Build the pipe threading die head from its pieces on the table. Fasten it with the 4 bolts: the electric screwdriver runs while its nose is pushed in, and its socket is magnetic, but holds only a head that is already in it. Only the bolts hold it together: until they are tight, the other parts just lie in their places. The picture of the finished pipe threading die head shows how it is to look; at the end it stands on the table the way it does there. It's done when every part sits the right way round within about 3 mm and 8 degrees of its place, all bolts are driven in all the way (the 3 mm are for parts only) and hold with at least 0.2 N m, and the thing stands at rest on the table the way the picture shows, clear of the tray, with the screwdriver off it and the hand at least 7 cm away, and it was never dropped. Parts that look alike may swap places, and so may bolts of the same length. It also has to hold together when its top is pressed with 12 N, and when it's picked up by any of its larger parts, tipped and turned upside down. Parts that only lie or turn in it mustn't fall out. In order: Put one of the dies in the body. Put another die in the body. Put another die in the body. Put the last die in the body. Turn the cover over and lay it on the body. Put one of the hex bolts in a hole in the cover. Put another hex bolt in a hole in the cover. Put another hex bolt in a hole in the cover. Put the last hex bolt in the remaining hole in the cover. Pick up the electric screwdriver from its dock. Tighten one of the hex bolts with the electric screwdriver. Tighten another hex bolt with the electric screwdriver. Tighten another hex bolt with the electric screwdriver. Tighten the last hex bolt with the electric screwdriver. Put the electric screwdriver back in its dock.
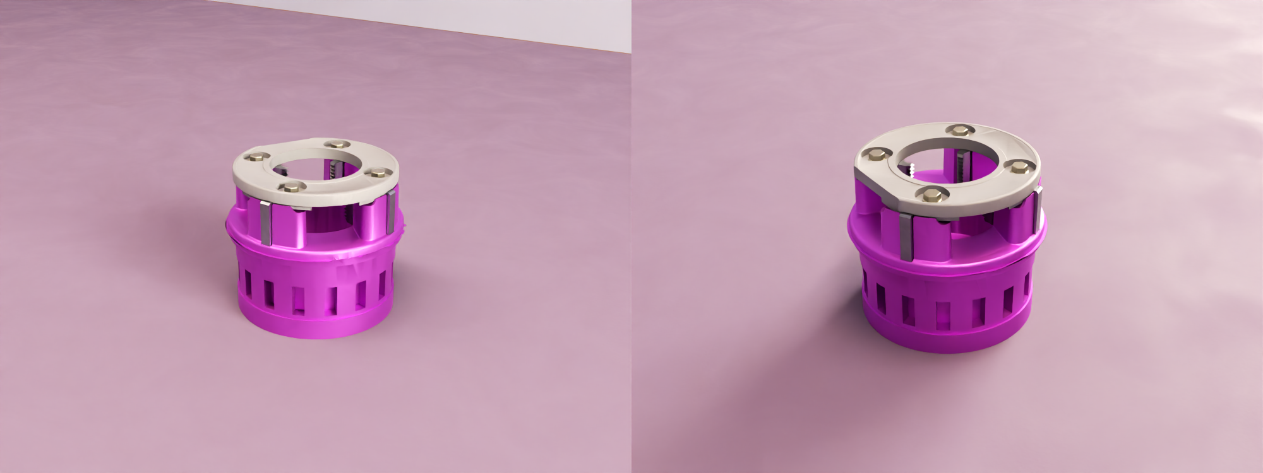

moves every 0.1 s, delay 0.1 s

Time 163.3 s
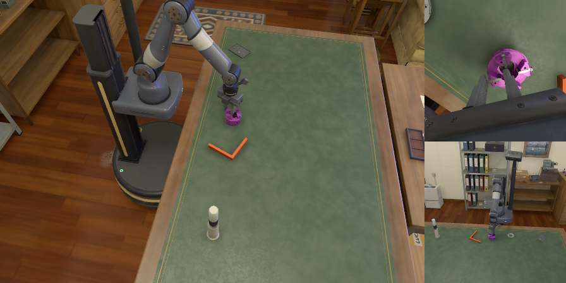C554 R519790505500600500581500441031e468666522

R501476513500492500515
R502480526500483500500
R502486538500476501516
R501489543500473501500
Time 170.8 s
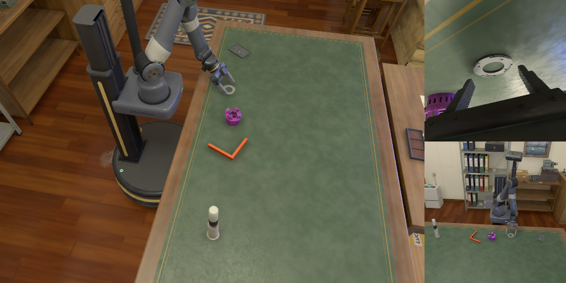C554 R523798552559577475539500592084e472670558

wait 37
R499501500
R499503500
R499504500500499500500
R500504500
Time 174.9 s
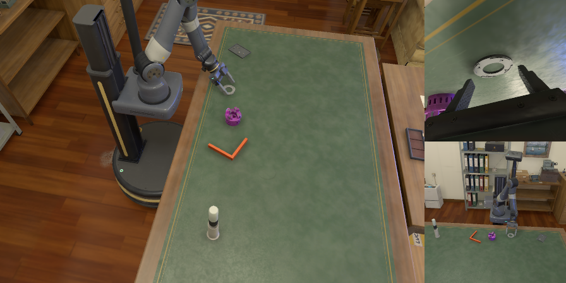C554 R523799552559577475539500592084e473671559

R499504499
R499504499
R499504500
R500503500
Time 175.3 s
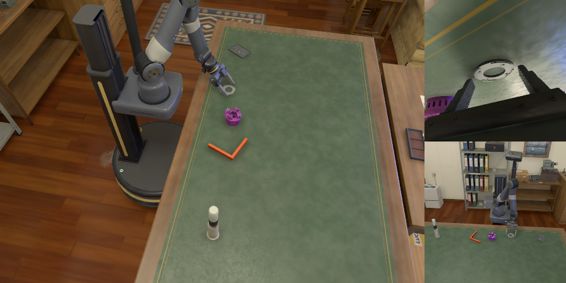C554 R523801552559577475538500592084e475672560

R500502500
R500500499
hold
hold
hold
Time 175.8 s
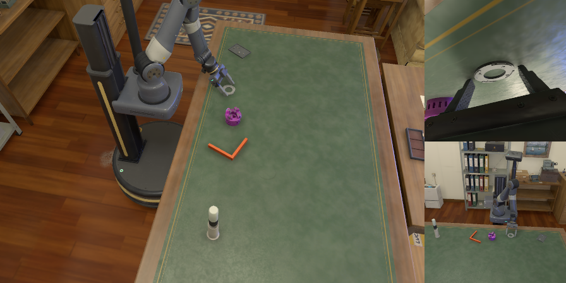C554 R523801552559577475538500592084e475673560

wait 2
R499500500500500500460
R499500500500500500460
R500500499500500500460
R500500499500500500460
R500500499500500500490
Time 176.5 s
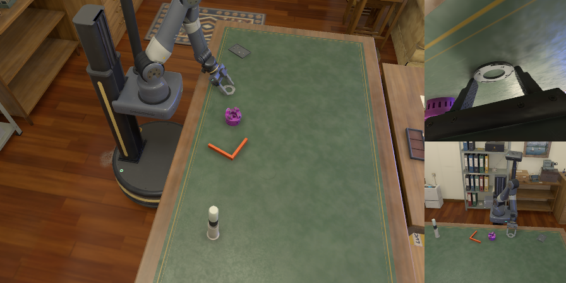C554 R523801553560577475538500592070e475673560

R500500499500500500490
R500500499500500500490
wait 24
R500499499
R500495499
R500488498500501500500
R509482490499507499500
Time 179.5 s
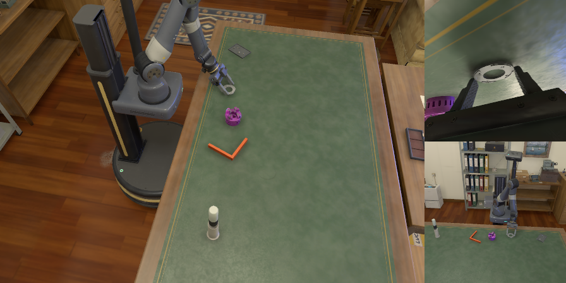C554 R523800552559577475538500592070e475672560

R520479479497516497500
R528481471497524498500
R530485468498528500500
R529489468501530502500
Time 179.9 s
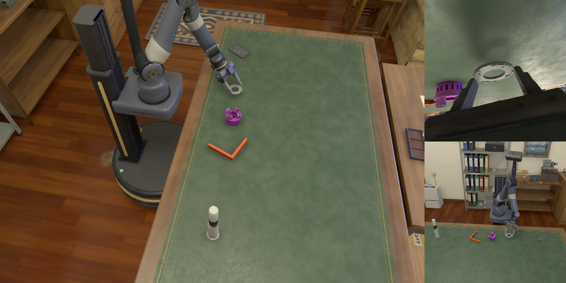C554 R532792543552574458562502579070e472669555

R527490469504531503500
R522491471508529505500
R517493472511528506500
R514496471514527506500
